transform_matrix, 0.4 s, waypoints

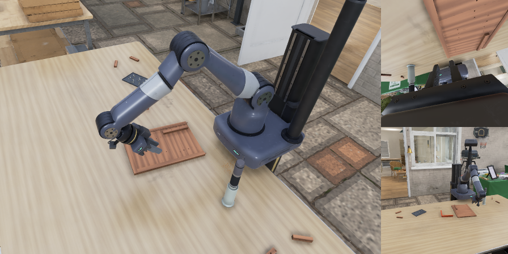R 463 -51 888, -70 11 -71, -15 -99 0, 26. Base. Camera 780 566 1641, -44 -59 -68, -84 54 8
matrix: 0.702 -0.153 -0.696 0.463 -0.106 -0.988 0.110 -0.051 -0.705 -0.003 -0.710 0.888; gripper: 0.026
base: 0.000 0.000 0.000

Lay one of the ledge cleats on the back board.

matrix: 0.653 0.192 -0.733 0.446 0.315 -0.949 0.032 0.015 -0.689 -0.252 -0.680 0.898; gripper: 0.038
